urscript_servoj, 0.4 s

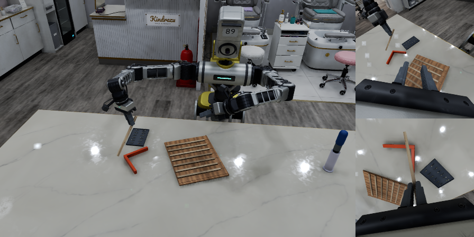R joints 101 66 -86 70 -76 105 -137, 460 -436 179, -3 24 -97, -57 -80 -19, 8. L joints 102 12 -89 59 -32 78 -98, 476 -80 269, -33 -73 -59, -67 63 -40, 32. Torso joints 288. Base. Camera 1492 -57 940, -82 -12 -57, -15 99 0
servoj([1.7552, 1.1542, -1.4962, 1.2238, -1.3245, 1.8243, -2.3984]) # right
rq_move(237) # right
servoj([1.7853, 0.2174, -1.5604, 1.0278, -0.5564, 1.3532, -1.7167]) # left
rq_move(182) # left
set_torso([0.288])
set_base([0.000, 0.000, 0.0000])

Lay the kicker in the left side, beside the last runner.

servoj([1.7629, 1.1435, -1.4824, 1.3375, -1.0023, 1.7654, -2.4760]) # right
rq_move(254) # right
servoj([1.8035, 0.2066, -1.5820, 1.0124, -0.5296, 1.3528, -1.7364]) # left
set_torso([0.285])
